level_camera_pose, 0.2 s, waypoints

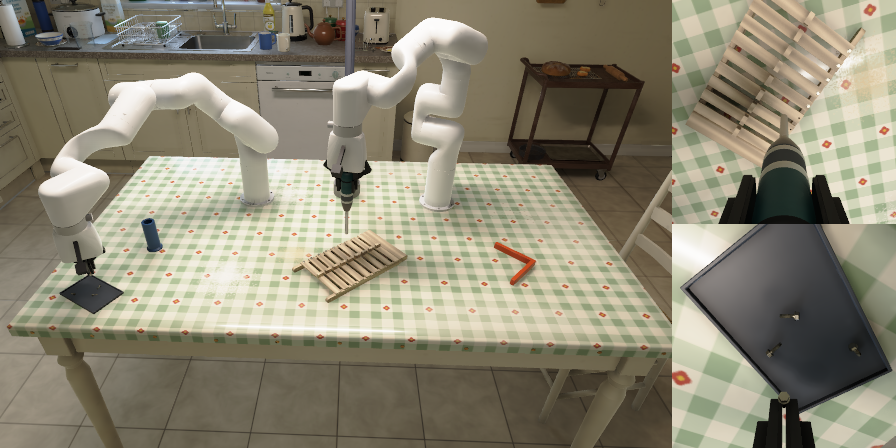R -679 817 981, -7 99 14, -90 -1 -43, 2. L 34 629 1118, 1 100 0, -95 1 30, 34. Camera 891, 0 57 82, 100 -1 0
R330704495493599514410499457002 L508657530501600500405501530034

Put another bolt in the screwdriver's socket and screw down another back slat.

R342703497493599510418500443000 L508657530501600500405501530000
